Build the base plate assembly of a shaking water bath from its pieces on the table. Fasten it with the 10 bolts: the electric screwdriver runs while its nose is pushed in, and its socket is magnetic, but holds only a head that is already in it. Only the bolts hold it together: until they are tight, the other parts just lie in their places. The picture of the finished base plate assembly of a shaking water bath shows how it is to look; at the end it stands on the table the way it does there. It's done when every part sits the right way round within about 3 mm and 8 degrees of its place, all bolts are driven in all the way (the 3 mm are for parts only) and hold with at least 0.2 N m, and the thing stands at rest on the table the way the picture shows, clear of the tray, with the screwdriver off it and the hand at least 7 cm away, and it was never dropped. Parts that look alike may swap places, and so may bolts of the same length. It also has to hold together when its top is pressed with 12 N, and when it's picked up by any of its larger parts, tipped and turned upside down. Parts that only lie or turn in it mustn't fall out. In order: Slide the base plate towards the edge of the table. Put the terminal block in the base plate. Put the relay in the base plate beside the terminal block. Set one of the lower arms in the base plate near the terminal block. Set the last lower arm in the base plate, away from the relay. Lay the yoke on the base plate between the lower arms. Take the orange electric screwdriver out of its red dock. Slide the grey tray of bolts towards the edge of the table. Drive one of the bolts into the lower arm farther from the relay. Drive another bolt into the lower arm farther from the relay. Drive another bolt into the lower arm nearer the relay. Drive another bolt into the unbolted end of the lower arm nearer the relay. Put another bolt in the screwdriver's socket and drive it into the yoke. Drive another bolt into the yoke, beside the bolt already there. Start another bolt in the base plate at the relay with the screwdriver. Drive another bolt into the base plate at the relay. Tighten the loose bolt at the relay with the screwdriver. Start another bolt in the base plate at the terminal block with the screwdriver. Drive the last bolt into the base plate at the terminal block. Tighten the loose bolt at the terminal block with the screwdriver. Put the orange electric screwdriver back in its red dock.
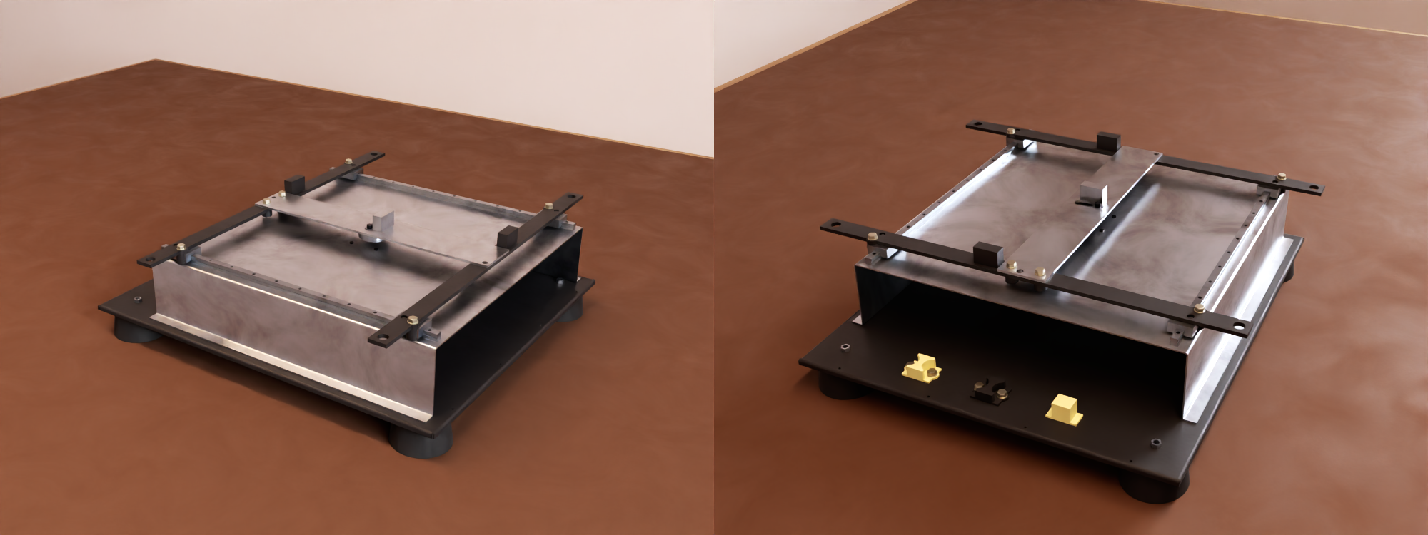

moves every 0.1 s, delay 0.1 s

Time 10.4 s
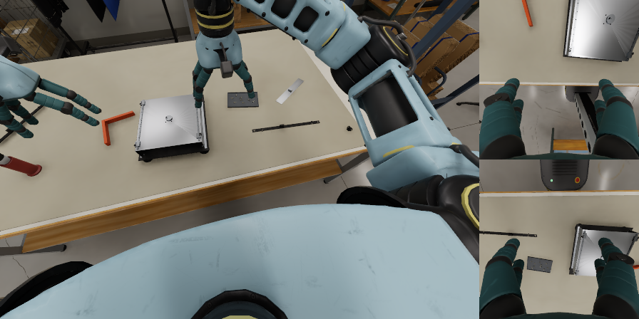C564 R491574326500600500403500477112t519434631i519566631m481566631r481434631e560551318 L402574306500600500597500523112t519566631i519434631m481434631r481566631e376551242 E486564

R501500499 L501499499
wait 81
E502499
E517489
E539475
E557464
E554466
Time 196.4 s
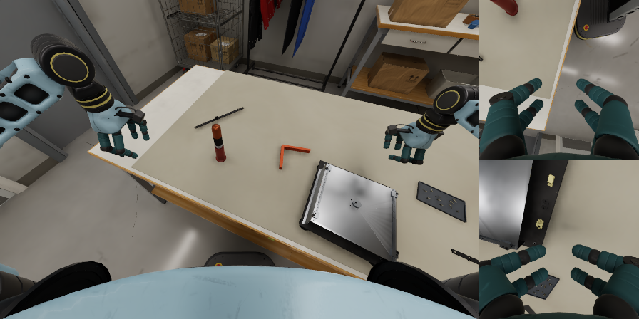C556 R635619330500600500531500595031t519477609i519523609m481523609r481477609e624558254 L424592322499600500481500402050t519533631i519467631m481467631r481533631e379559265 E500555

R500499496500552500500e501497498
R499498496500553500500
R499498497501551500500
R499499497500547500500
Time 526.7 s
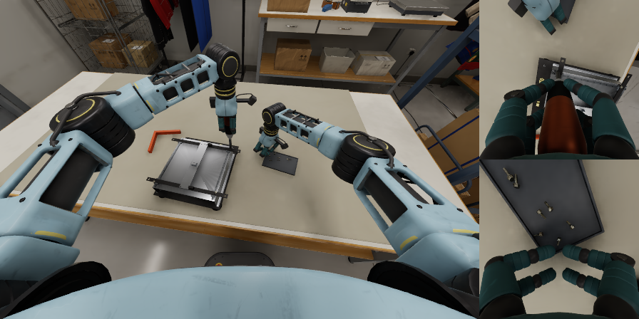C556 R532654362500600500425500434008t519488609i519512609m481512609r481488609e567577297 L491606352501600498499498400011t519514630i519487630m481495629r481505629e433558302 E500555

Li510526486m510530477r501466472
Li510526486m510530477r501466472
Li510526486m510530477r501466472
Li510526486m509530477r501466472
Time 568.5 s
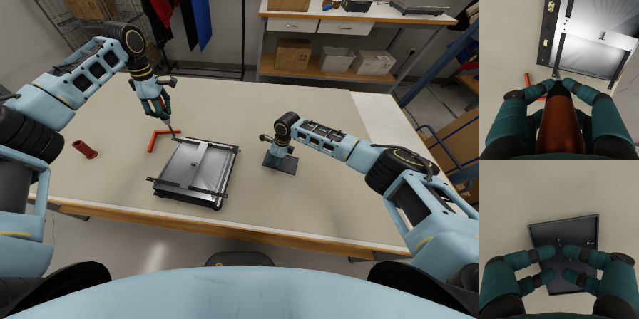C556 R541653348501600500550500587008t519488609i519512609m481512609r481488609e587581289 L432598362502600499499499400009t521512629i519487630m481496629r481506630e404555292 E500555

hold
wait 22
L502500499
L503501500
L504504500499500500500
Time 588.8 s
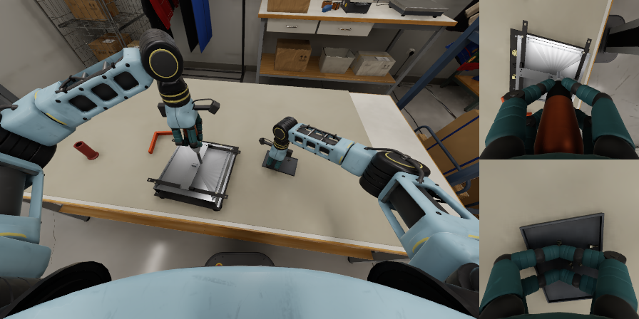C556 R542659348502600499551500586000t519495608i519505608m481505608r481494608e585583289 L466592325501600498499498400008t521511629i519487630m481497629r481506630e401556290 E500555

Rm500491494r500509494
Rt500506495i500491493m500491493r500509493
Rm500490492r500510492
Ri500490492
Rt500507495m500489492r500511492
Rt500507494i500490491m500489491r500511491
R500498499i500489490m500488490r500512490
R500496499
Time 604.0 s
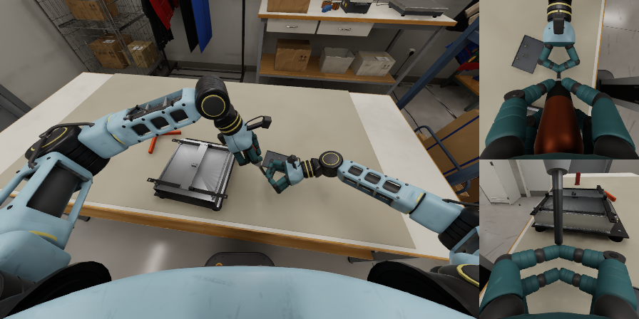C556 R523635317409542501502502600000t519496608i519505608m481505609r481494609e614586257 L510602318543590498498498400007t521511629i519487630m481497629r481507630e415569296 E500555

hold
R498498499
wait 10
R498498500
R497497500
R496496499i500496498m500495497r500505497
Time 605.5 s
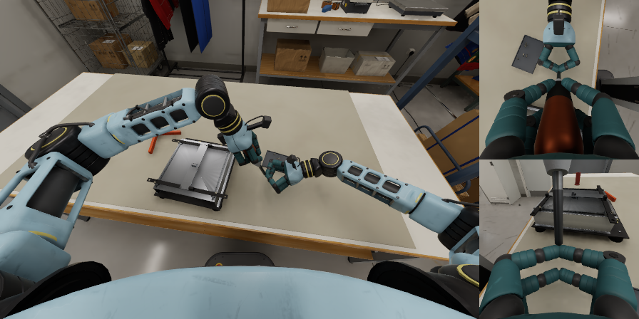C556 R523635317409542501502502600000t519496608i519504608m481505609r481494609e614586257 L510602318543590498498498400007t521511629i519487630m481497629r481507630e415569296 E500555

R496496499t500502499i500498499m500496498r500504498
Ri500498498
R497498499m500496497r500504497
R498499498i500497498
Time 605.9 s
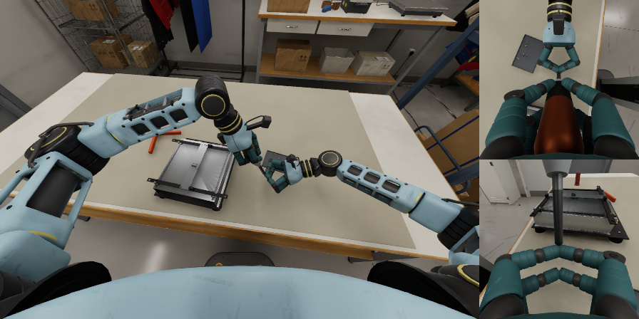C556 R522634317409542501502502600000t519496608i519505608m481506609r481494609e614586257 L510602318543590498499499400007t521511629i519487630m481497629r481507630e415569296 E500555

R499501498
R500501498
hold
Rt500502498
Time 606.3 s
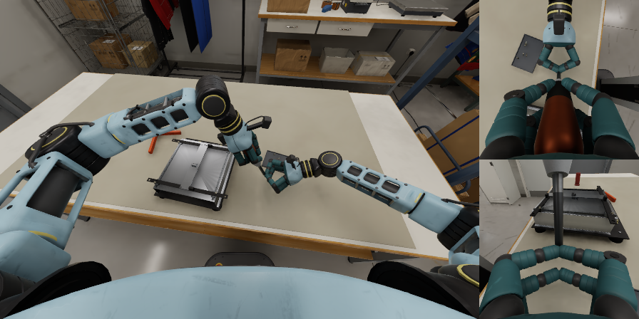C556 R522635317409542501502502600000t519495608i519505608m481506609r481494609e614586257 L510602318542591498499498400007t521511629i519487630m481497629r481507630e415569296 E500555

Rt500503497m500495496r500505496
Ri500495497m500494496r500506496
Rt500504497m500494495
hold
hold
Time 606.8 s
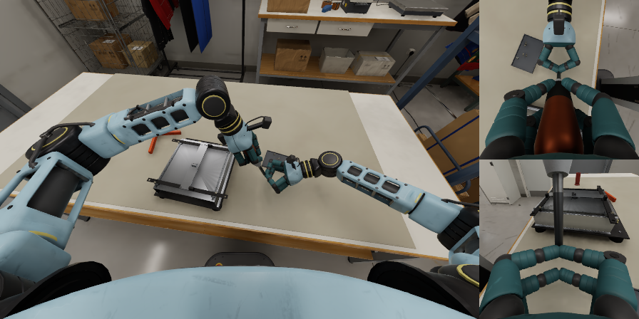C556 R522635317409542501502502600000t519495608i519505608m481505609r481494609e614586257 L510603318543590498498498400007t521511629i519487630m481497629r481507630e415569296 E500555

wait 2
Rt500503497i500496497m500495496
R500499499t500501499i500498499m500498499r500502499
R501499499t500499500i500501500m500501500r500499500
Rt500497500i500503500m500503500r500497500
R500500499t500495500i500505500m500505499r500495499
Rt500490501i500510501m500508500r500493500
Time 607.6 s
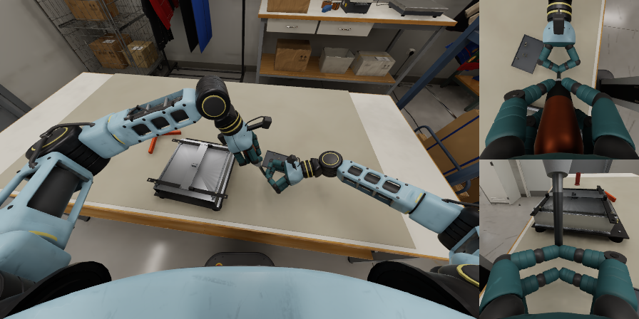C556 R523635317409542501502502600000t519494608i519506608m481507609r481493609e614586257 L510603318543590498498498400007t521511629i519487630m481497629r481507630e415569296 E500555

R500501499t500490501i500510501r500494500
R501502499t500494500i500506500
R502504500t500499500i500502500r500498500
R502507500
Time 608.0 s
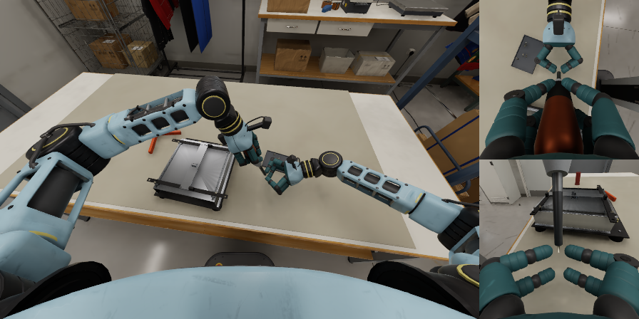C556 R523635317409542501502502600015t519484609i519515609m481514609r481486609e614586257 L510603318543590498498498400007t521511629i519487630m481497629r481507630e415570296 E500555

R503509499
R503509498
R504508497
R502505498
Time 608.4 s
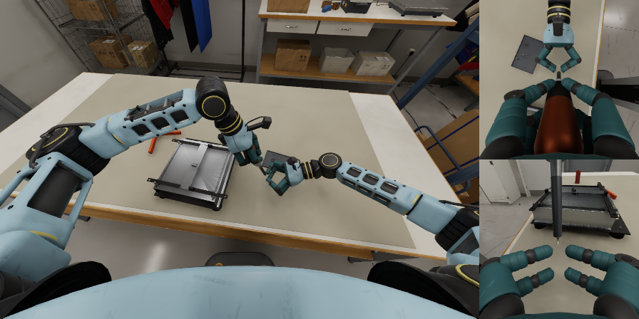C556 R524638317409542501502502600014t519485609i519515609m481515609r481485609e614588257 L510603318543590498498498400007t521511629i519487630m481497629r481507630e415570296 E500555

R501503498
hold
hold
hold
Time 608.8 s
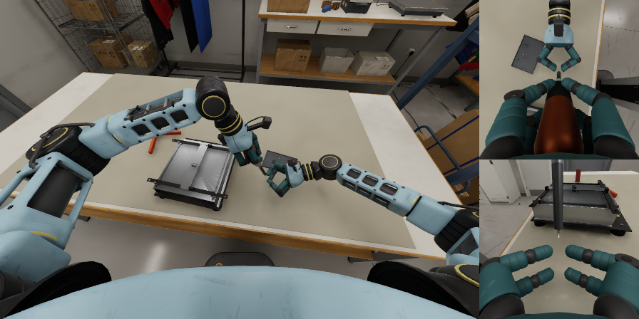C556 R525640317409542501502502600014t519485609i519515609m481515609r481485609e613588257 L510603318543590498498498400007t521511629i519487630m481497629r481507630e415570296 E500555

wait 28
R500499499500500499500m500499499r500501499 L499497499
R502498499501500496500t500503498i500495498m500494497r500506497 L497493499
R504497499501500493500t500507496i500490494m500489493r500511493 L493489500
R507496499501500487500t500510493i500485489m500485489r500515489e507482506 L487485504500500502500
R510495498500500481500t500508495i500488492r500512492 L479483510500500504500
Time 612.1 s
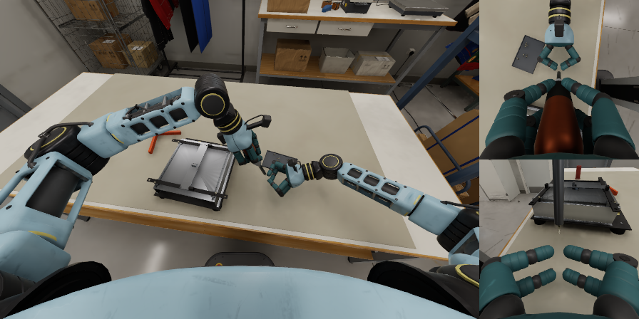C556 R526640317412547501502501600004t519490606i519509605m481508605r481492605e615585257 L509601318543590498498498400007t521511629i519487630m481497629r481507630e414568296 E500555

R515494498500499475500t500497504i500505505m500506505r500494505 L471482519500500506500
R518494498500499470500i500508507 L464485527501500508500
R519493499501498468500 L461489533501500510500
R519493502502495468500 L459494537501500512500
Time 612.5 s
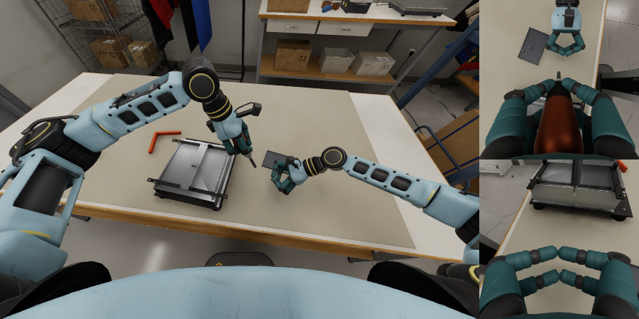C556 R532639316429571500501501600004t519489608i519510607m481510608r481490608e617577260 L499596325536593498498499400007t521511629i519487630m481497629r481507630e412564296 E500555

R516494506503488471500 L458497539501500513500
R512497510503479476500 L456499540501500513500
R508500513503468482500 L454499541501500513500
R503502514503460487500 L453500541501500513500
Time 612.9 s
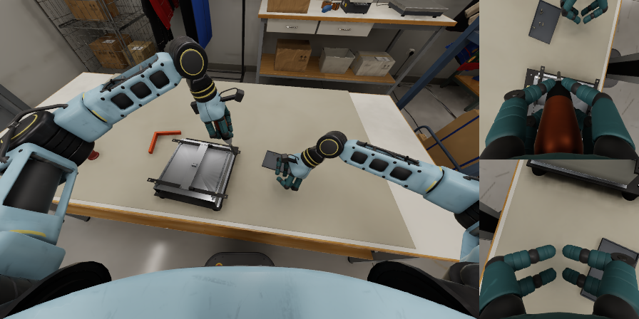C556 R538638318453588496490499599007t519488609i519512609m481512609r481488609e615575266 L486595337524597498498499400007t521511629i519487630m481497629r481507630e412561296 E500555

R499502517504452491500 L456500538501500513500
R498502518504448493500e464501539 L460502533501499512500
R497502519505445495500 L467505527501499510500
R498503519505444495500 L473508521501500508500
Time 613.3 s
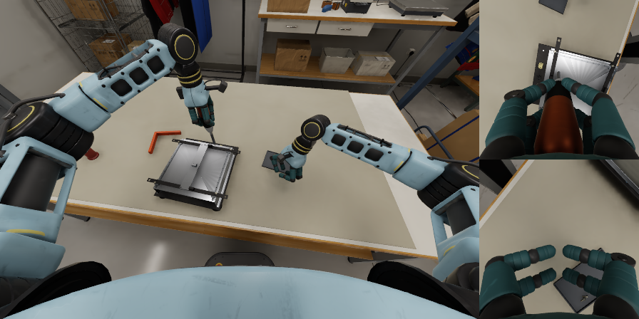C556 R539639323472594480441499581007t519488609i519512609m481512609r481488609e606576278 L471595351510600498498499400007t521511629i519488630m481497629r481507630e414557297 E500555

R498503519506444496500 L482509514501500506500
R498504519506445497500 L490509507e503499501
R498504517507447498500e472495519 L496507502
R498504516507448500500 L499505499
